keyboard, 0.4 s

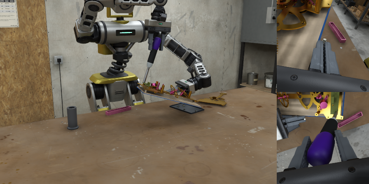R 77 135 1298, -8 100 -1, -92 -8 -39, 44. L 137 355 1334, -93 22 -31, -32 0 95, 2. Base. Camera 450, 0 25 97, 100 1 0

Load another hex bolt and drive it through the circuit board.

R> d37 f29 w25 q4 x11 L> z2
